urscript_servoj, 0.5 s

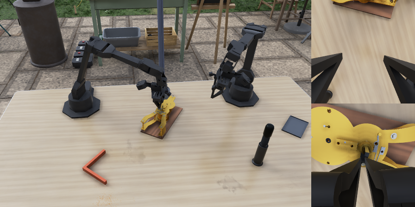R joints 70 22 85 0 73 -3, 218 -45 92, 0 -1 -100, 96 -30 0, 6. L joints 39 -2 93 14 84 -74, 314 203 226, -9 -24 -97, -93 38 0, 66. Camera 1282 -183 918, -79 9 -60, 11 99 0
servoj([1.2155, 0.3864, 1.4827, -0.0001, 1.2826, -0.0556]) # right
rq_move(232) # right
servoj([0.6753, -0.0335, 1.6280, 0.2497, 1.4702, -1.2979]) # left
rq_move(2) # left

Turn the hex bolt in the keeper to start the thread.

servoj([1.2156, 0.3864, 1.4828, -0.0009, 1.2844, 0.9716]) # right
rq_move(255) # right
